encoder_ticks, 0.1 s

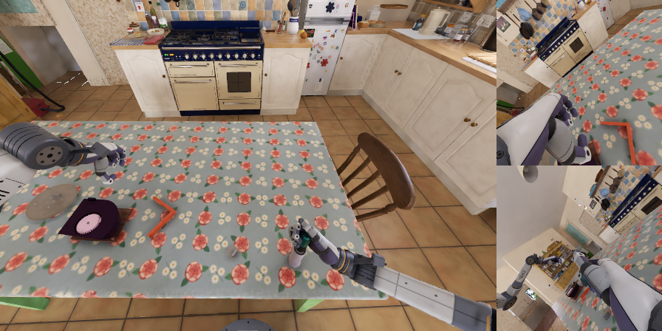R joints 4 59 -57 104 10 46 109, 325 -110 954, -26 96 9, 95 24 17, 0, tips 65 95 79, 23 55 85, 5 54 84, -12 51 82, -29 52 78. L joints 19 72 -13 116 59 -71 31, 509 391 1053, 0 0 -100, -100 1 0, 21, tips 16 -22 107, 17 -72 108, 6 -43 74, -10 -40 66, -21 -39 59. Torso joints 776. Base. Camera 130 1 1487, 69 0 -73, 0 -100 0
2092,2721,1401,3236,2163,2574,3289,0,65,95,79,23,55,85,5,54,84,-12,51,82,-29,52,78,2267,2862,1897,3372,2718,1235,2397,21,16,-22,107,17,-72,108,6,-43,74,-10,-40,66,-21,-39,59,776,0,0,2048

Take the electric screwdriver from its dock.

2090,2725,1402,3238,2164,2572,3288,0,64,96,79,22,54,83,5,53,81,-12,49,79,-30,52,77,2269,2861,1897,3373,2717,1233,2398,21,16,-22,107,17,-72,108,6,-43,74,-10,-40,66,-21,-39,59,776,0,0,2048
